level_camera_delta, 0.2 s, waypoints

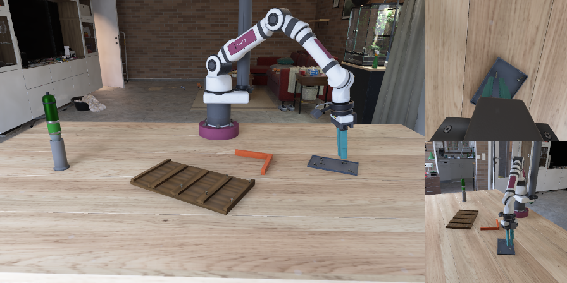R 421 371 909, 16 99 0, 1 0 -100, 12. Camera 410, 0 34 94, 100 0 0

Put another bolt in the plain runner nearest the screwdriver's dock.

R501508500500500499510
